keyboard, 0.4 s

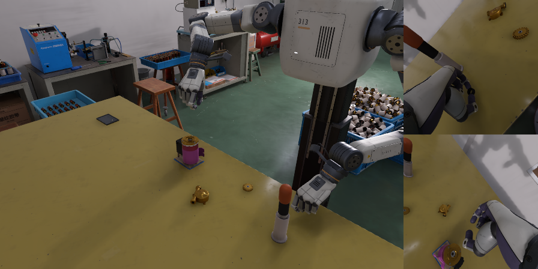R -30 429 929, 1 100 0, -38 0 -92, 8, tips 18 30 106, 18 64 108, 6 44 74, -10 40 66, -21 39 59. L 320 687 672, -1 100 1, 91 0 42, 5, tips 17 -33 106, 18 -62 107, 6 -45 65, -10 -42 57, -21 -41 52. Base. Camera 712, -1 50 86, 100 2 0

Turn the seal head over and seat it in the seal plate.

R> d14 r4 s17 e8 l11 z9 thumb -1 0 -2 L> a25 r28 w14 i7 j6 x5
